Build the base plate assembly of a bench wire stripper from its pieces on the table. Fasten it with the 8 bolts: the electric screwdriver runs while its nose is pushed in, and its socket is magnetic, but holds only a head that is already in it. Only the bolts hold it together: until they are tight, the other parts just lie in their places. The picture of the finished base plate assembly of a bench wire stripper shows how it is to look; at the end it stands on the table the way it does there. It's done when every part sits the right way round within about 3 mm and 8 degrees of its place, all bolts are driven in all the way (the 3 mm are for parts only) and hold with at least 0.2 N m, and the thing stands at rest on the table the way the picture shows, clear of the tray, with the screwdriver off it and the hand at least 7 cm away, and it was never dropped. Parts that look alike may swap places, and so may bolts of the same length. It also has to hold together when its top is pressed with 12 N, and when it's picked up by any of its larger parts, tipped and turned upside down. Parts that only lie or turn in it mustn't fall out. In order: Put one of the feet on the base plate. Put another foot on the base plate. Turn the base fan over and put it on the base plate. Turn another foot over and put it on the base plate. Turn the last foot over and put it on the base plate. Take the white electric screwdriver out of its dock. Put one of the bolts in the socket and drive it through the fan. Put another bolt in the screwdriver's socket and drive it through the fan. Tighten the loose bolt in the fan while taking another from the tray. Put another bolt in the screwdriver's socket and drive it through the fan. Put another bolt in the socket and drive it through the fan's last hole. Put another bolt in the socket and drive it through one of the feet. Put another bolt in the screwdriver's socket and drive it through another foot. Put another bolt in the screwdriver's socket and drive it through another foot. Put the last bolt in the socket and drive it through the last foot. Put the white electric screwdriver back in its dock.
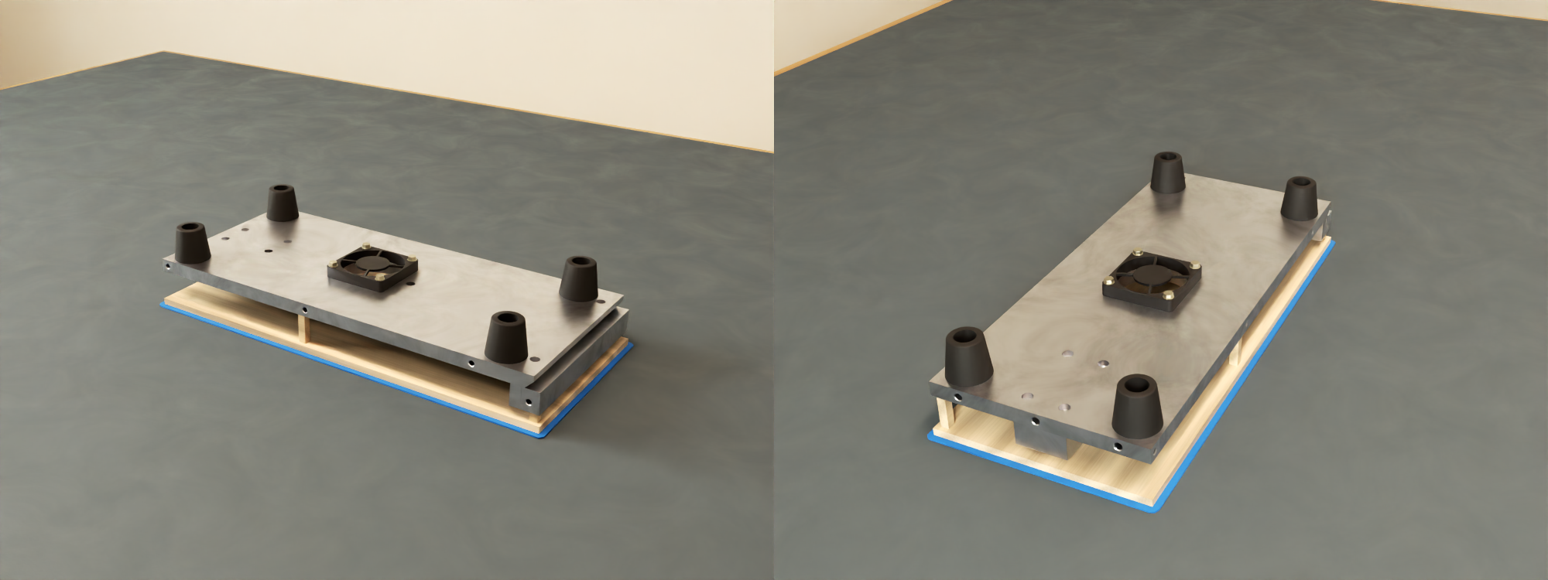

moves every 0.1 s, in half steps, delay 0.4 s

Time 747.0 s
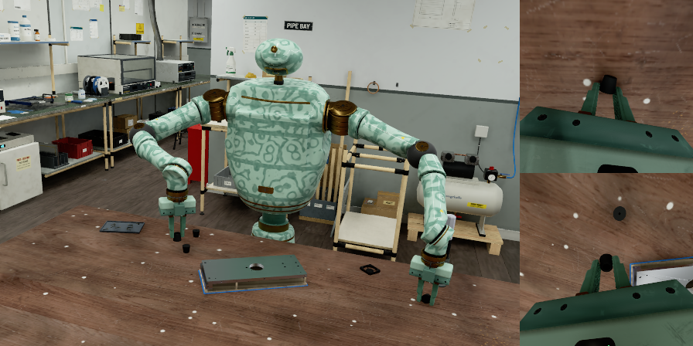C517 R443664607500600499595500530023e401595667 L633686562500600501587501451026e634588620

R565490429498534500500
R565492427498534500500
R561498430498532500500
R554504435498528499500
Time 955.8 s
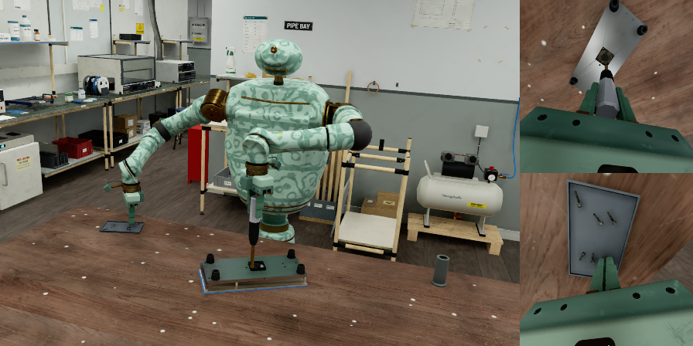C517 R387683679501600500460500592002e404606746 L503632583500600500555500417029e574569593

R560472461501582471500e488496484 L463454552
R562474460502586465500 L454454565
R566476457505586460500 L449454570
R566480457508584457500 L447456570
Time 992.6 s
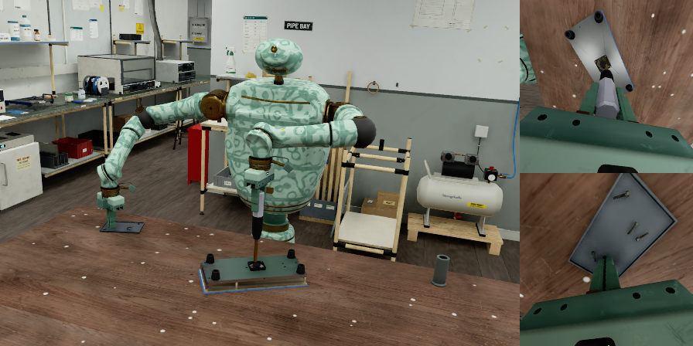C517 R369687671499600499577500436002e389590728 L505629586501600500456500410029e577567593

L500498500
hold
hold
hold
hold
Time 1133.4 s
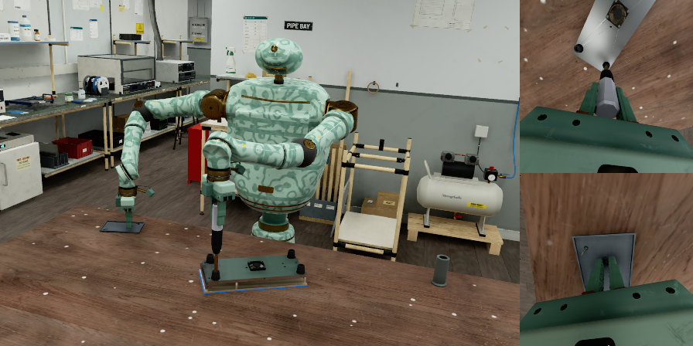C517 R385686673499600499519499402020e388584728 L476633569500600500555500417030e537588607

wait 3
R500496500
R500490500
R500486500
R498486499
R498490499
hold
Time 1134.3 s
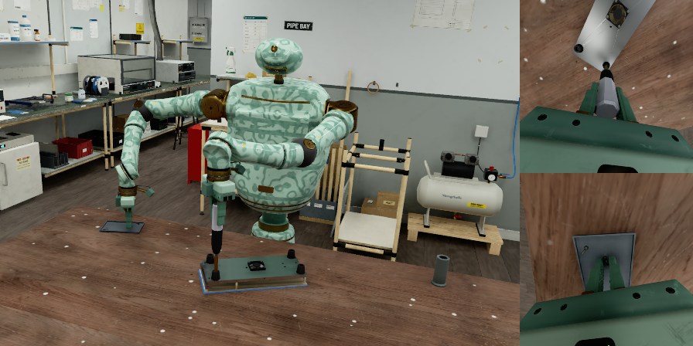C517 R385686673499600499519499402011e388583728 L476633569500600500555500417030e537588607

hold
hold
hold
hold
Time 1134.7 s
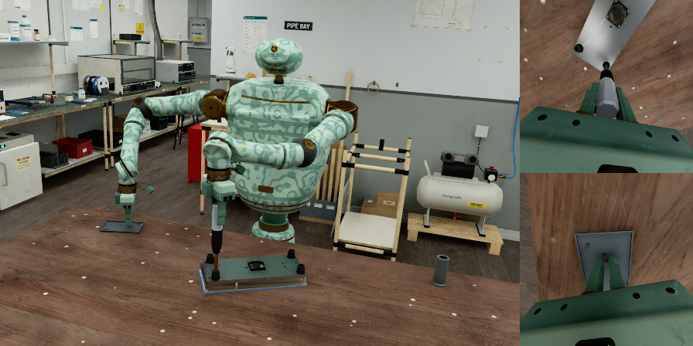C517 R385683673499600499519499402011e387580728 L476633569500600500555500417030e537588607

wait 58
R500500500500498500503
R500502498500494500500
R500506498500492500496
R500508498500492502500
R500510498500494502500
R500510498500496500500
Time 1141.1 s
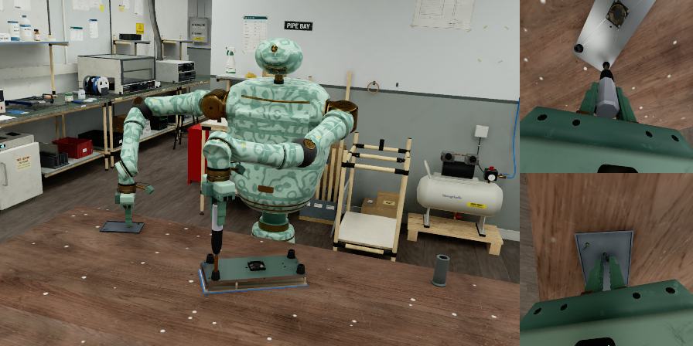C517 R385683673499600499520499402014e387580728 L476633569500600500555500417030e537588607

R500508500
R502506500
R502504500
R500504500
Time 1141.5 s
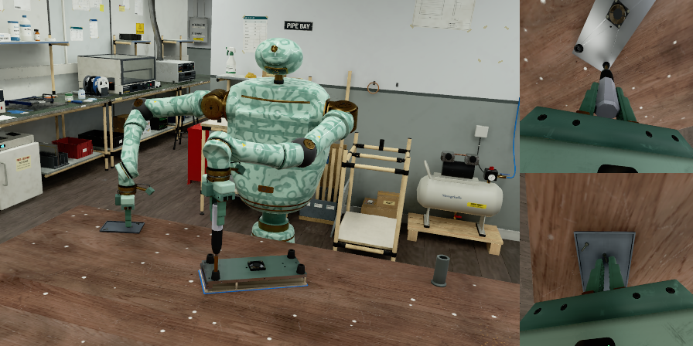C517 R384685673498600499525500403010e388583728 L476633569500600500555500417030e537588607

R500504500
R500500500
hold
hold
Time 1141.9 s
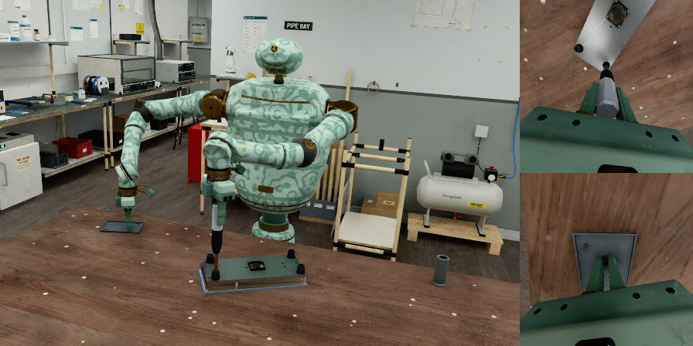C517 R385687673499600499526500403010e388584728 L476633569500600500555500417030e537588607

hold
hold
hold
hold
hold
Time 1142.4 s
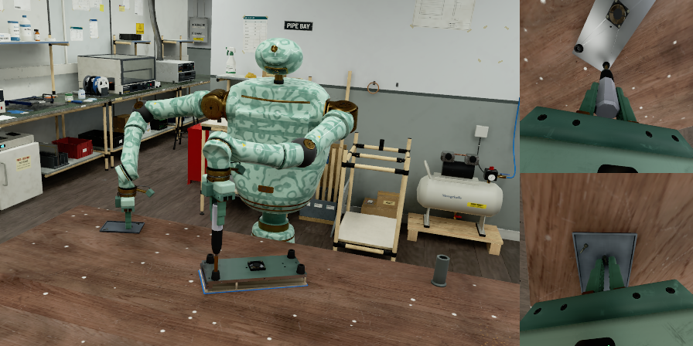C517 R385687673499600499526500403010e388584728 L476633569500600500555500417030e537588607

hold
hold
R502502500500500500490
hold
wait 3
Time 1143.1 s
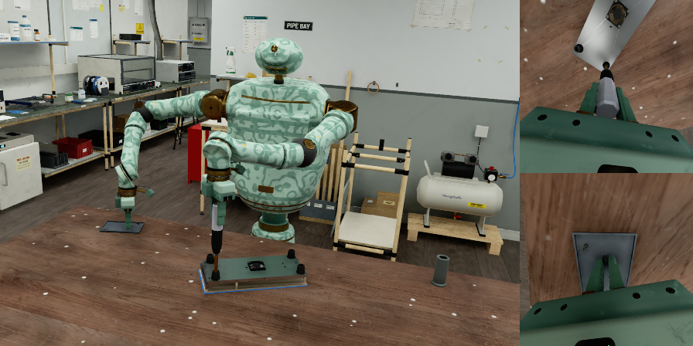C517 R385687673499600499526500403010e388584728 L476633569500600500555500417030e537588607

hold
hold
hold
hold
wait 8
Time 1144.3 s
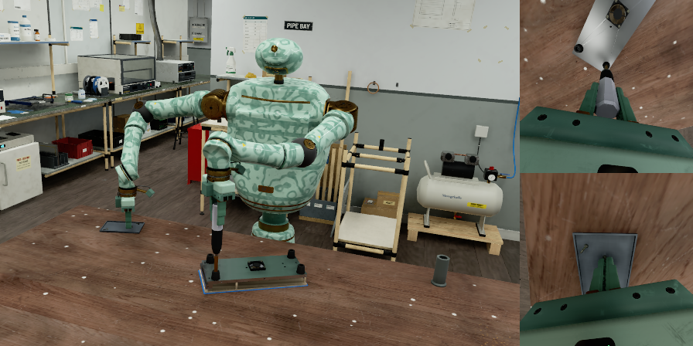C517 R385687673499600499526500403002e388584728 L476633569500600500555500417030e537588607

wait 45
R501500498 L500506500
R501492498 L500504500
R501482498 L500500500
R503466497 L500494500
R508452492499502496500 L502484501
R525446484498508490500 L502470501
R545448475494512483500 L501454506
R567456463490516474500 L501450522
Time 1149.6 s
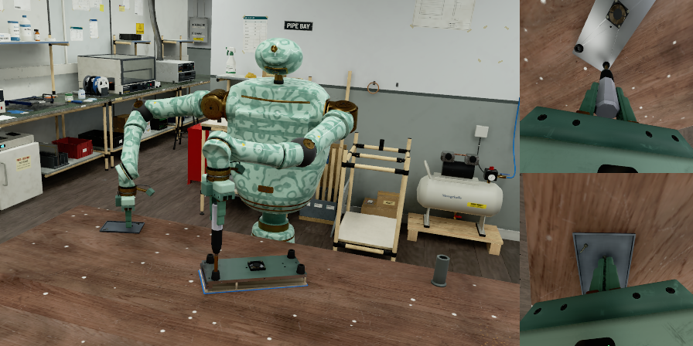C517 R385685673499600499526499403002e388583728 L476633569500600500555500417030e537588607

R581464454487518464500 L499452539
R588470446486520458500 L497456554
R591472443484522452500 L496460567e521484485
R597472443483522448500 L497464579
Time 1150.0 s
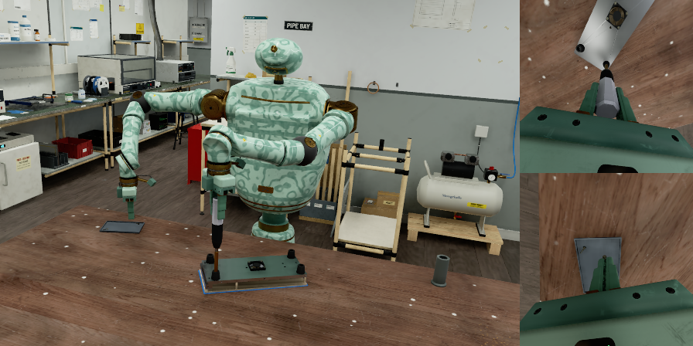C517 R390675669505600497521496402002e387573727 L476627569500600500555500417030e537586606

R600470445485520446500 L497466583
R599472443486520444500 L496464587
R599476441488518441500 L497462587
R599480443488516441500 L496462587
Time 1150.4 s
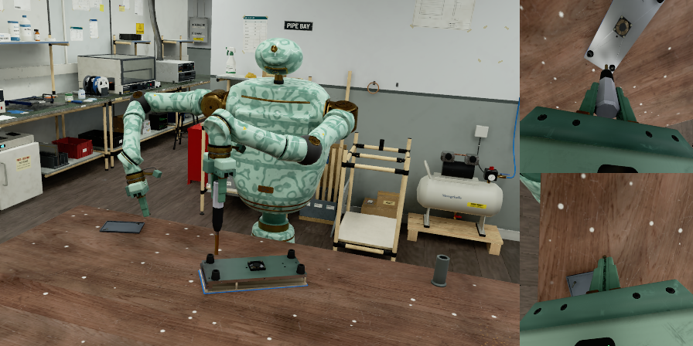C517 R408668658532594484503483402002e387576727 L476618580500600500555500417029e541584604

R597484443490516441500 L496464587
R597488443492514442500 L498468585502500500500
R597488441494512442500 L499472581e487470505
R594490444497510445500 L500480566
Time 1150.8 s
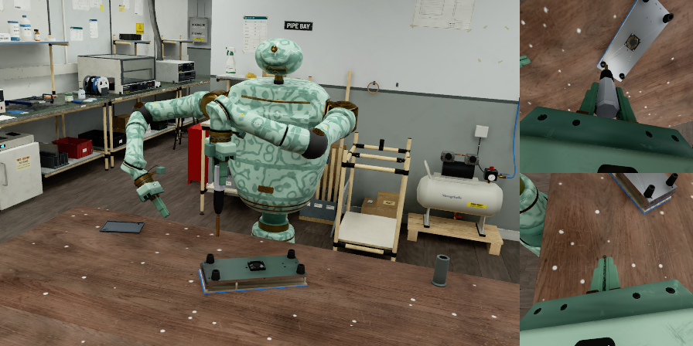C517 R429662646562572470480477405002e389588726 L475611598500600499555500417029e544578601

R591494449498508451500 L501490547
R584494457501506461500e570584473 L500498527
R578494465503504470500 L501504512
R564490474502502483500
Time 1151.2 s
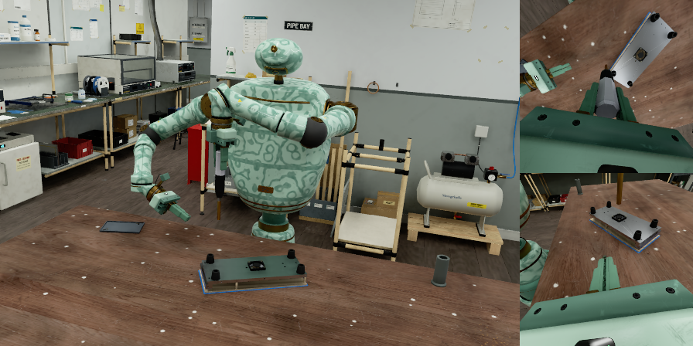C517 R449659634583539459463484409002e397610723 L474605615500600500555500417029e542570602

R549486482500502492500 L500500502
R531490491
R517494496
hold
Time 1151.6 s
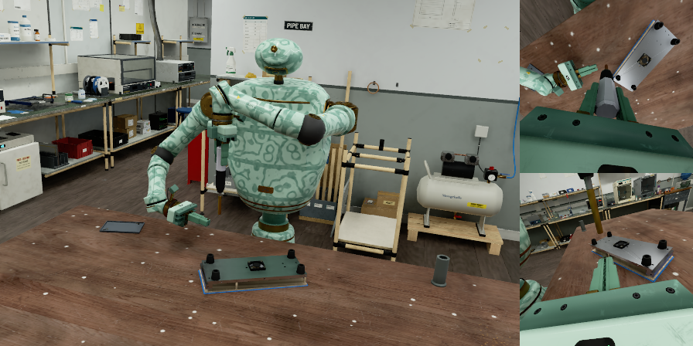C517 R467658624589513456456497410002e410628717 L474604622500600500555500417029e541569602

hold
hold
hold
hold
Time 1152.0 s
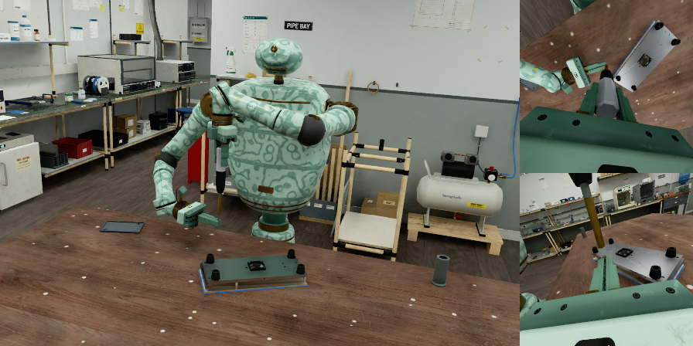C517 R474656622589509455455499411002e413630715 L474605622500600500555500417029e541569602

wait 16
L500500500
L502504501
L502506501
L502504501
R500498502 L500504502
L500504502
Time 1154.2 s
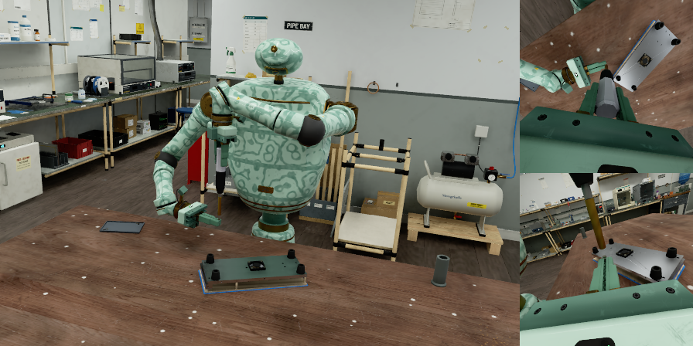C517 R475656622589509455455499411002e413630715 L474605622500600500555500417029e541569602

L500504502
L500506502
L500506502
L500506500
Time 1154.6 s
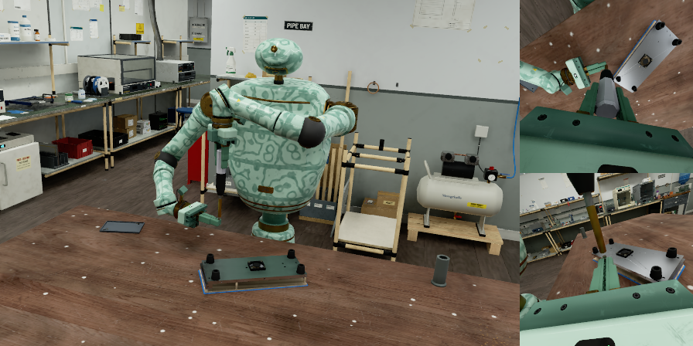C517 R474656622589509455455499411002e413630715 L474607622500600500555500417029e541571602

L500504500
L500506500
L500508502
L500508502
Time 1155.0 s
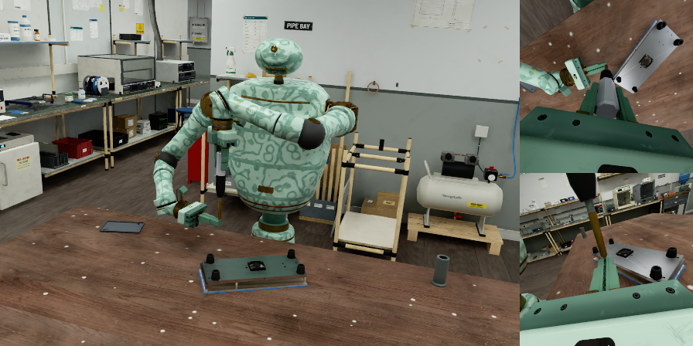C517 R474656622589510455455499411002e413630715 L474609622500600500555500417029e541572602

L500508502
hold
hold
hold
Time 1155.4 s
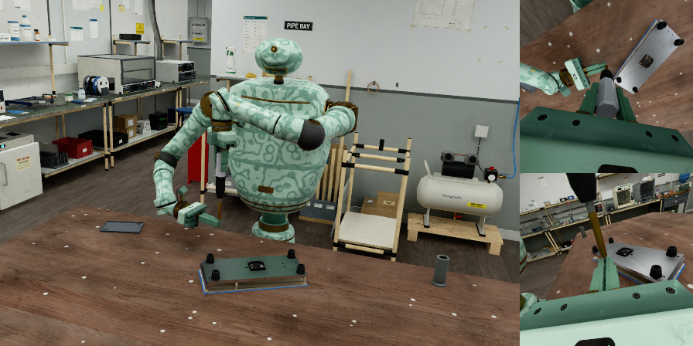C517 R474656622589510455455499411002e413630715 L474610622500600501555500417029e541573602

hold
hold
hold
hold
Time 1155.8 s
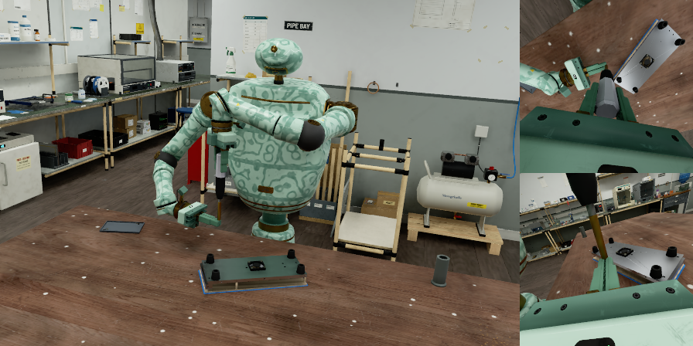C517 R474656622589510455455499411001e413630715 L474610622500600500555500417029e541573602

hold
hold
hold
hold
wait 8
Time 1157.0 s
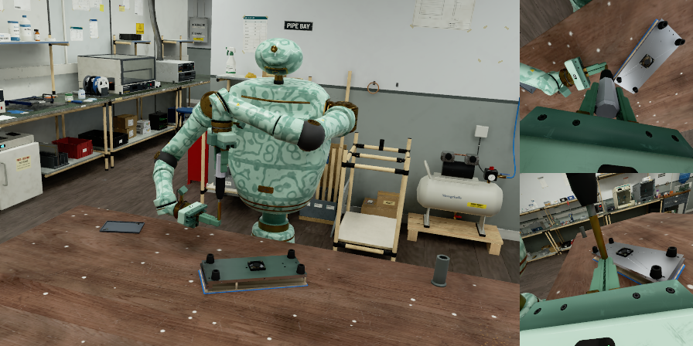C517 R474656622589510455455499411001e413630715 L474610622500600500555500417029e541573602

hold
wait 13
R502496501500500498515
R502498501500500498509
R500498500
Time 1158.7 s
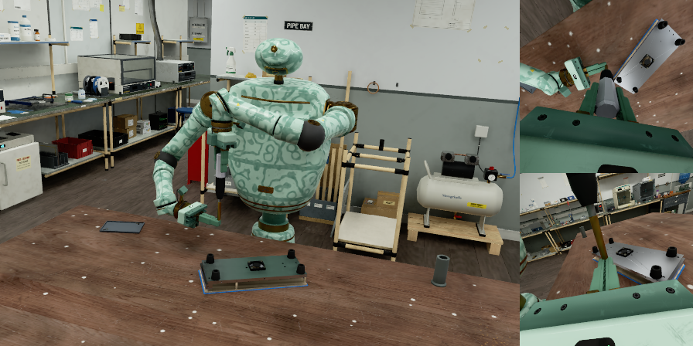C517 R474656622589510455455499411001e413630715 L474610622500600500555500417029e541573602

hold
R500496500
hold
hold
hold
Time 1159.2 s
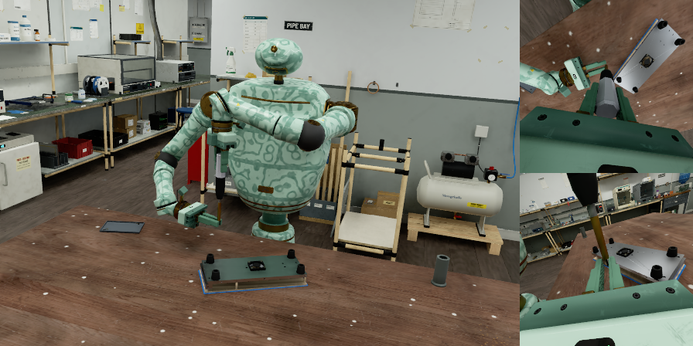C517 R475656622589510455455499411010e413630715 L474610622500600500555500417029e541573602

L500500500
R497496503 L502488500
R491496506 L502474500e498486500
R475500514 L501462498500502500500
R458500523499500502500 L499456494500504500500
R441500529497498511500 L496470476500512500500
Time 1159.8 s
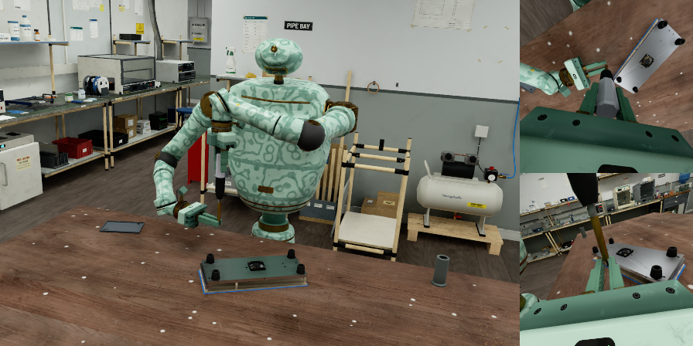C517 R474656622589510455455499411010e413630715 L474610622500600500555500417029e541573602

R429502532492496525500 L494492456500524500500
R419502530487492540500 L493514438500534500500e502522500
R411500532484490553500 L491530428500540500500
R409498532484486560500 L492542424498542500500e499540502
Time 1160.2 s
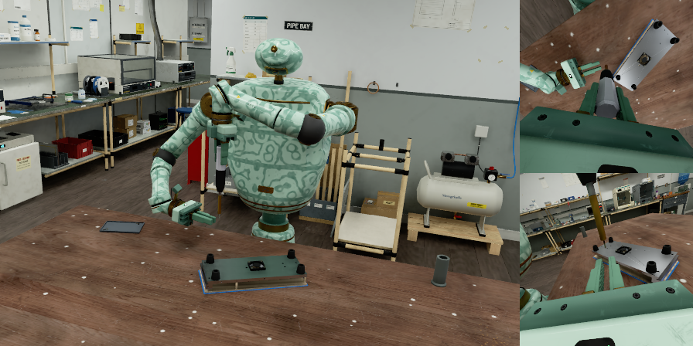C517 R468656625589510455455498411010e411628717 L474603620500600501553500415029e541568602

R411502532482480562500 L490550426498542500500
R411506532484476561500 L491554436498536500500
R407510533486474561500 L493556454500526500500
R408514535489470558500 L496546476500514500500
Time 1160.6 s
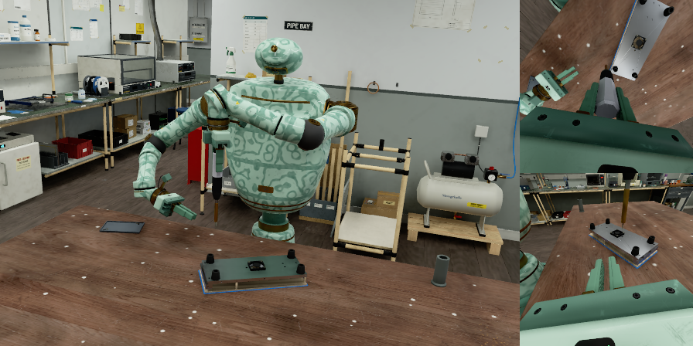C517 R450656632584534458465476410010e401616723 L472607607501600501530501404029e541572602

R411514534491468558500 L500532492
R414516535493466557500 L502516500
R412518538497462556500 L502504501
R407520539501460553500
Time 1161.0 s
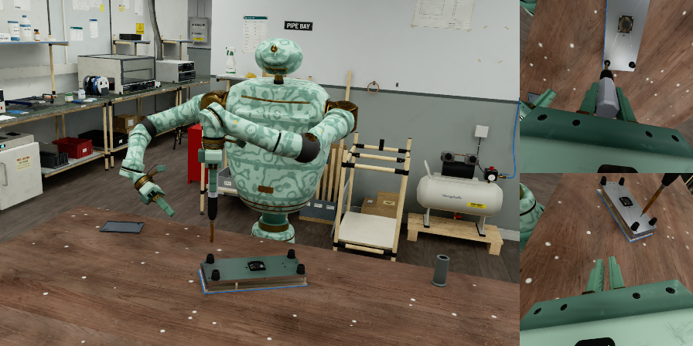C517 R430657638568565466497456410010e392599725 L470619595501600501507501400029e539583605

R401520534503458553500
R397522533506456550500
R398528537510454549500
R396532540510452543500e504518499
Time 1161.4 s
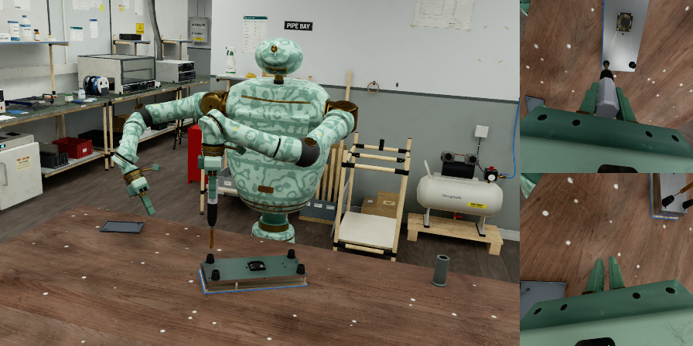C517 R411661646543587478538460417010e388588726 L470622594501600501506501400029e539587606

R398530537511452536500
R404532536509454527500
R415536531504458516500
R436540526501466506500
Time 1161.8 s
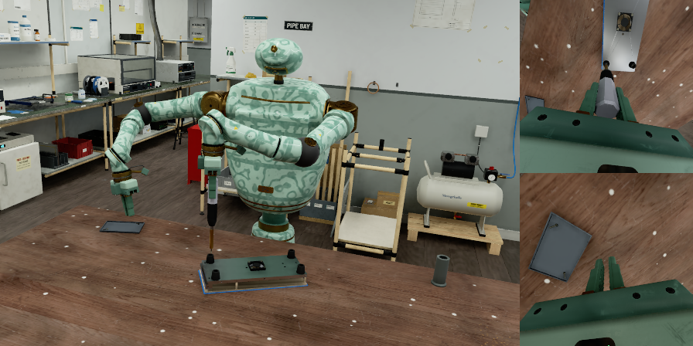C517 R389666653514599492574484435010e388586725 L470622594501600501506501400029e539587606

R462544513500480502500
R483540506500490502500
R497530503
R502516501
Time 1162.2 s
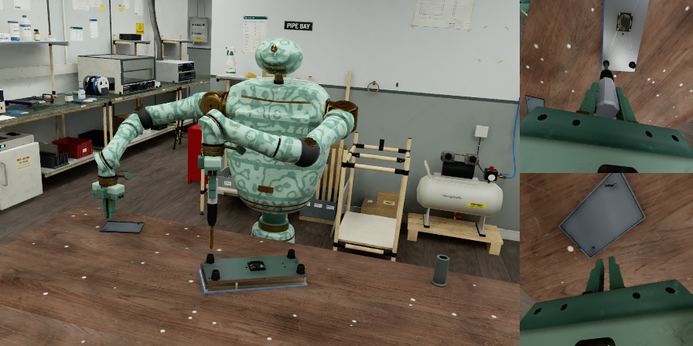C517 R370673661500600499592500462010e389590725 L470622594501600501506501400029e539587606

hold
hold
R502500500
hold
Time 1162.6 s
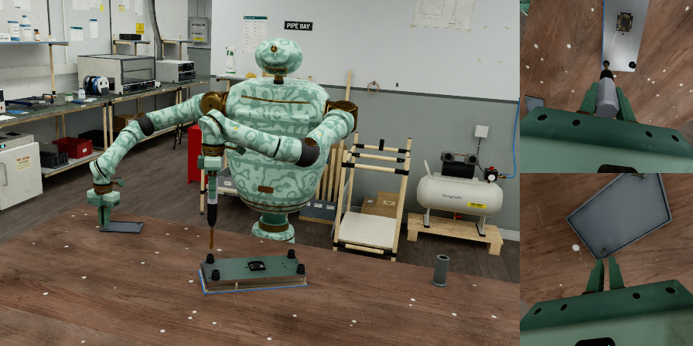C517 R366681662499600499595500469010e390596724 L470622594501600501506501400029e539587606

hold
hold
hold
hold
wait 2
